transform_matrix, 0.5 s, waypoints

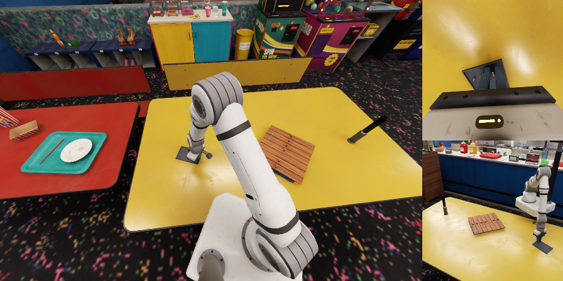R 328 415 16, 1 9 -100, -99 11 0, 11. Base. Head 22 55. Camera -10 177 785, 53 22 -82, 38 -92 0
matrix: -0.112 -0.994 0.009 0.328 -0.990 0.113 0.090 0.415 -0.091 0.001 -0.996 0.016; gripper: 0.011
base: 0.000 0.000 0.000
head: 0.391 0.959

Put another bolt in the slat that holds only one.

matrix: -0.103 -0.995 0.008 0.327 -0.991 0.103 0.090 0.415 -0.091 0.001 -0.996 0.021; gripper: 0.000
head: 0.390 0.958
